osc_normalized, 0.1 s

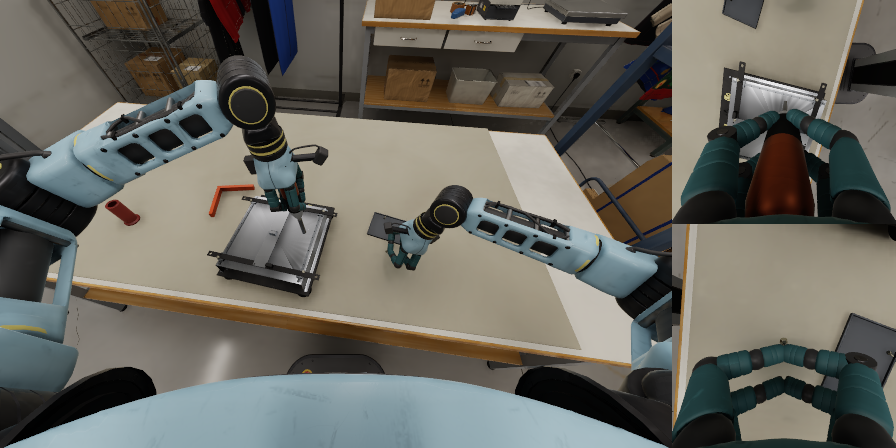R 407 -158 69, 0 32 -95, 100 0 0, 0, tips 19 -4 108, 19 4 108, -19 5 109, -19 -6 109. L 430 91 263, 2 -11 -99, -100 -1 -2, 6, tips 21 10 128, 19 -12 130, -19 -3 129, -19 7 130. Base. Head 0 55. Camera 126 -1 623, 57 0 -82, 0 -100 0

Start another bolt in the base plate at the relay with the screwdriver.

[0.001, 0.020, -0.003, 0.093, 0.001, 0.000, 1.00, 0.000, 0.000, 0.000, 0.000, 0.000, 0.000, 0.000, 0.000, 0.000, 0.000, 0.000, 0.000, -0.017, -0.079, -0.009, -0.060, 0.001, 0.001, 1.00, 0.000, 0.000, 0.000, 0.000, 0.000, 0.000, 0.000, 0.000, 0.000, 0.000, 0.000, 0.000, 0.000, 0.000, 0.000, 0.000, 0.000]
